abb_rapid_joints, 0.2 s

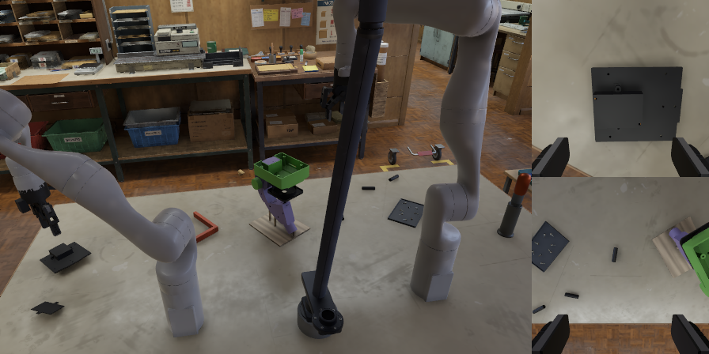R joints -6 14 -38 80 8 89 149, 422 -181 384, 0 0 -100, 0 100 0, 85. L joints -69 54 -39 72 31 74 78, 395 740 107, -12 -11 -99, -75 -64 16, 85. Camera -644 199 813, 86 -11 -50, -14 -99 -3
T_ROB_R: MoveAbsJ [-6.3,13.8,-37.6,79.8,8.4,89.2,149.4], vmax, fine, tool0;
T_ROB_R: g_MoveTo 85.3;
T_ROB_L: MoveAbsJ [-68.8,53.5,-38.9,72.4,31.2,74.4,77.9], vmax, fine, tool0;
T_ROB_L: g_MoveTo 85.4;

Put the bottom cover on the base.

T_ROB_R: MoveAbsJ [-6.3,13.8,-37.6,79.7,8.4,89.2,149.4], vmax, fine, tool0;
T_ROB_L: MoveAbsJ [-68.6,53.7,-38.5,73.0,31.3,73.3,77.0], vmax, fine, tool0;
